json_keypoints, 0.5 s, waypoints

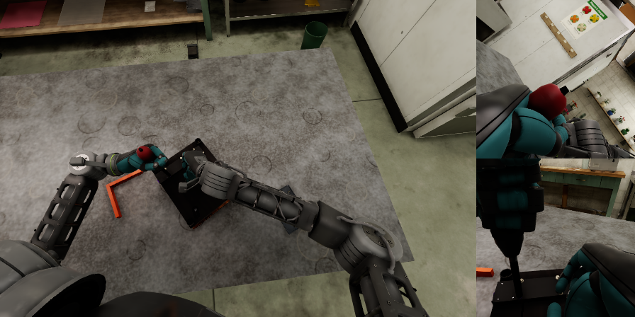R 326 267 93, -30 39 -87, 80 61 0, 7, tips 18 31 106, 18 63 108, 6 44 74, -10 40 66. L 284 258 236, -18 -98 2, -98 18 0, 0, tips 35 -64 103, 20 -38 68, 5 -37 68, -9 -34 61. Base. Camera 211 22 737, 33 14 -93, 40 -92 0
{"right": {"points": [362.7, 219.5, 197.4, 315.8, 258.8, 93.3, 337.1, 275.0, 93.2], "thumb": [17.7, 31.5, 106.4], "index": [18.0, 62.9, 107.8], "middle": [6.0, 43.5, 73.8], "ring": [-10.2, 39.8, 65.6]}, "left": {"points": [305.1, 375.9, 232.8, 274.2, 259.6, 235.7, 293.9, 256.1, 235.7], "thumb": [35.2, -64.3, 102.8], "index": [19.5, -38.1, 67.9], "middle": [5.1, -36.9, 67.5], "ring": [-9.4, -34.0, 61.4]}, "base": [0.0, 0.0, 0.000]}

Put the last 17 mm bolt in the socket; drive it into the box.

{"right": {"points": [362.7, 219.4, 197.8, 316.1, 258.7, 93.6, 336.9, 274.6, 93.6], "thumb": [18.2, 31.5, 107.2], "index": [18.0, 62.7, 107.7], "middle": [5.7, 43.9, 73.8], "ring": [-10.2, 40.4, 65.5]}, "left": {"points": [304.9, 376.1, 229.6, 273.9, 259.8, 233.8, 293.6, 256.2, 233.8], "thumb": [34.0, -65.6, 101.2], "index": [20.1, -46.1, 56.8], "middle": [4.6, -43.9, 57.5], "ring": [-10.1, -42.4, 55.2]}, "base": [0.1, 0.2, 0.000]}
